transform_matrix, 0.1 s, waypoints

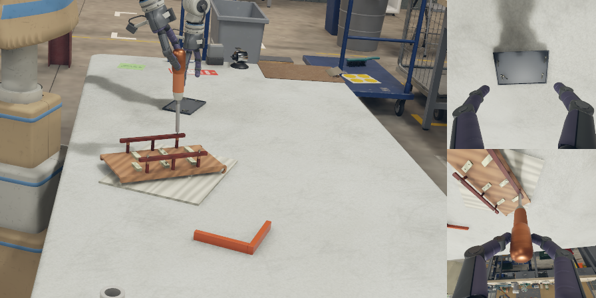R 481 -49 262, 46 10 -88, -14 99 4, 29, tips 0 -24 145, 0 22 146. L 389 384 100, 0 0 -100, 6 100 0, 114, tips 0 65 146, 0 -65 147. Base. Camera 1027 -1787 739, -21 91 -36, 96 26 9
right matrix: -0.878 -0.139 0.457 0.481 -0.106 0.990 0.098 -0.049 -0.466 0.038 -0.884 0.262; gripper: 0.029; thumb: 0.000 -0.024 0.145; index: 0.000 0.022 0.146
left matrix: -0.998 0.059 0.001 0.389 0.059 0.998 0.000 0.384 -0.001 0.000 -1.000 0.100; gripper: 0.114; thumb: 0.000 0.065 0.146; index: 0.000 -0.065 0.147
base: 0.000 0.000 0.000

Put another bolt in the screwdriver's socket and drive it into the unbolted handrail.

right matrix: -0.881 -0.135 0.453 0.481 -0.100 0.990 0.100 -0.049 -0.462 0.042 -0.886 0.263; gripper: 0.015; thumb: 0.000 0.000 0.135; index: 0.000 -0.013 0.130
left matrix: -0.999 0.045 -0.002 0.389 0.045 0.999 -0.004 0.384 0.002 -0.004 -1.000 0.100; gripper: 0.113
